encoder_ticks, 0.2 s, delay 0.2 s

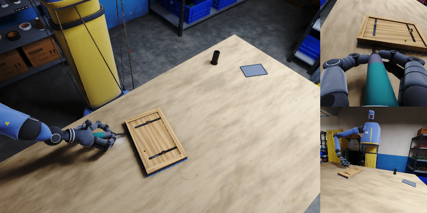R joints 49 60 -103 98 -7 18 125, 580 -221 50, 18 80 -57, 98 -18 7, 18, tips 0 -21 157, 15 20 158, -15 20 158. Torso joints 945. Base. Camera 1115 -348 954, -47 37 -80, 61 79 1
2606,2733,873,3161,1969,2252,3465,18,0,-21,157,15,20,158,-15,20,158,945,0,0,2048

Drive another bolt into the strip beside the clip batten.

2566,2722,889,3118,2023,2334,3469,4,0,-7,150,15,8,153,-15,8,152,945,0,0,2048
